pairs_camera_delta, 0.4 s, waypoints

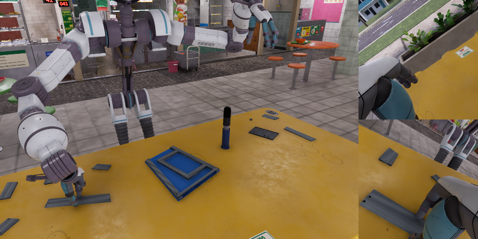R -403 306 970, 3 92 40, -9 -40 91, 19, tips 21 30 153, 23 85 154, 8 54 93. L 371 -361 1146, 3 91 42, -43 -37 82, 119, tips 21 14 152, 30 -130 154, 6 -130 154. Base. Camera 1458, -3 -91 -42

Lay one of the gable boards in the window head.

R: position x=+0 y=+3 z=+2 thumb thumb_x=+0 thumb_y=+0 thumb_z=+0 index index_x=+0 index_y=+0 index_z=+0 middle middle_x=+0 middle_y=+0 middle_z=+0 | L: position x=+0 y=+0 z=+0 | base forward=+0 left=+0 turn_left=+0.0
